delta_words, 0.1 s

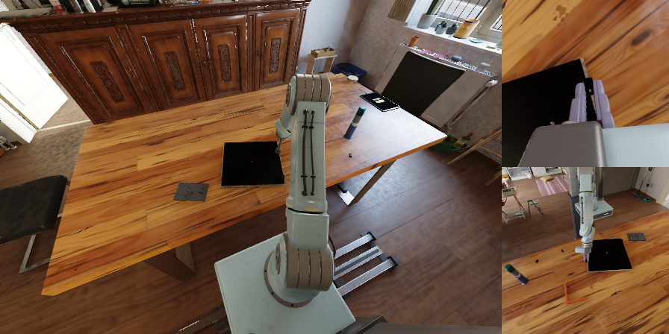R 160 659 751, 3 85 53, 100 0 -6, 11. Base. Camera 745, 0 77 64, 100 0 0

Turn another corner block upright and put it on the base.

R left 11 down 17 away 5 tipaway 3 ccw 5 close 11
